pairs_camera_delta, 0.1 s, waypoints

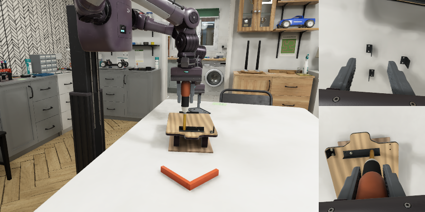R 97 -24 862, 0 97 24, -100 -2 8, 34. L 179 -1 1230, 0 97 24, -100 -1 1, 50. Base. Camera 395, 1 -97 -25

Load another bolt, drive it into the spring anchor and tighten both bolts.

R: position x=-2 y=+8 z=+1 rotation rx=-0.2 ry=+0.4 rz=+0.4 grip=-34 | L: position x=+0 y=+1 z=-1 rotation rx=-0.6 ry=-0.1 rz=-0.5 | base forward=+0 left=+0 turn_left=+0.0
